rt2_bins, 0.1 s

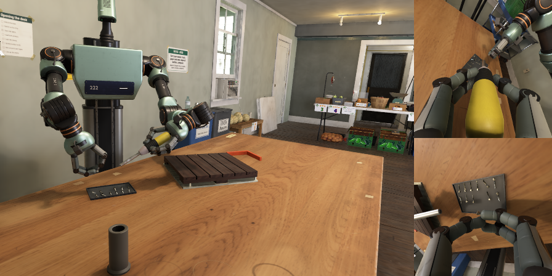R 623 -139 832, -4 43 -90, -11 -90 -42, 0, tips 0 -5 128, 12 5 130, -12 4 129. L 635 46 910, 7 -88 -48, -77 -35 53, 24, tips 0 24 145, 12 -16 146, -12 -17 146. Base. Camera 1608 -264 1168, -86 47 -21, 47 88 5

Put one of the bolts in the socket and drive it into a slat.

0 128 133 127 144 111 144 255 128 128 128 128 128 128 128 128 128 127 128 128 130 127 127 237 128 128 128 128 128 128 128 128 128 128 128 128
